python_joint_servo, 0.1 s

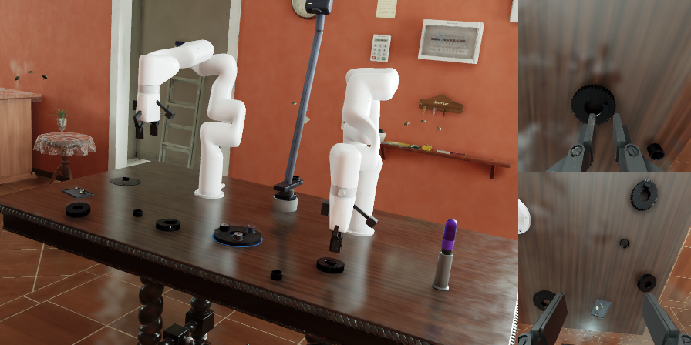R joints 19 -29 -25 131 -12 76 -99, 400 -400 291, 1 1 -100, 99 15 1, 89. L joints 46 7 -55 137 9 40 -94, 480 394 94, 0 -1 -100, 98 21 0, 22. Camera 1949 877 649, -86 -45 -23, -48 88 9
right.servo_j([0.335, -0.504, -0.438, 2.286, -0.212, 1.322, -1.722])
right.gripper.move(0.089)
left.servo_j([0.799, 0.117, -0.953, 2.385, 0.158, 0.694, -1.635])
left.gripper.move(0.022)

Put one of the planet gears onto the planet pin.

left.servo_j([0.810, 0.135, -0.964, 2.386, 0.184, 0.686, -1.659])
